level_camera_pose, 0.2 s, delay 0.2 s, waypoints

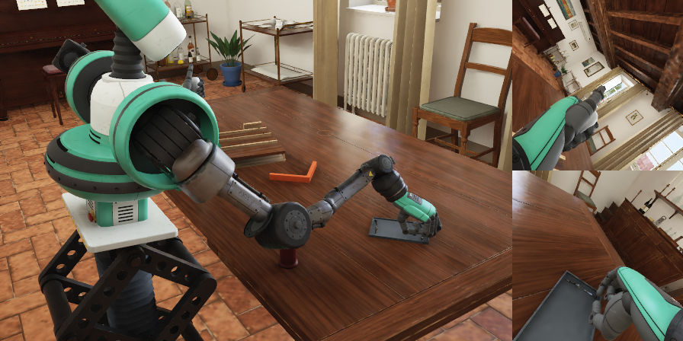R 384 697 1081, 6 100 -2, 94 -6 -34, 2, tips 18 34 106, 18 59 108, 6 43 75, -10 41 66, -22 39 60. L -181 428 1724, 91 -24 34, 37 11 -92, 0, tips 69 -94 79, 21 -35 77, 5 -29 66, -11 -27 62, -26 -32 68. Base. Camera 706, -2 41 91, 100 4 0
R596674520506600498594494466002t500500500i500500500m500500500r500500500l500500500 L455607681591476534537511408000t500500500i500500500m500500500r500500500l500500500 B500500500

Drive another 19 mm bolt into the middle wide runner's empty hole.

R596674520506600499594494466002t500501501r500499499l500500499 L455608681591476534537511408000t496499502i500500495m500497495r500499495l500499497
